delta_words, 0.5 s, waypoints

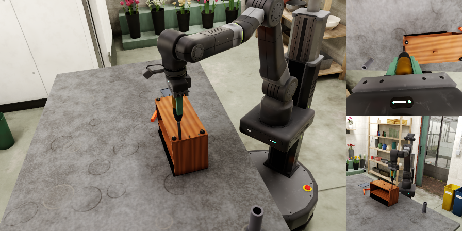R -27 545 792, -1 100 -1, -25 1 97, 32. Base. Camera 867, -5 59 81, 100 8 0

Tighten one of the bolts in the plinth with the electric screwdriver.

R down 3 tipaway 0 close 32 B499499500
